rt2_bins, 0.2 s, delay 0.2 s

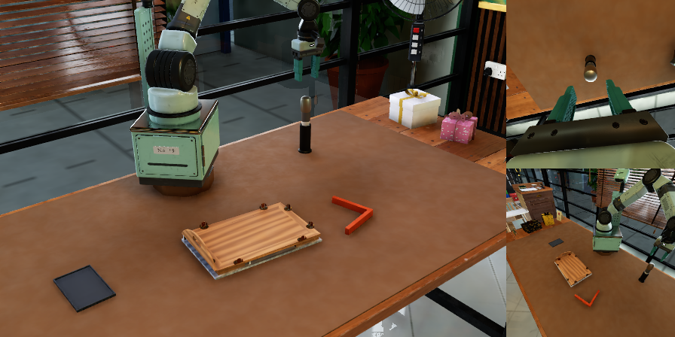R 369 280 277, 0 0 -100, -76 -65 0, 56. Camera 485 -1601 875, -14 88 -45, 99 15 -2

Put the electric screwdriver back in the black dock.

1 128 128 128 128 128 128 102
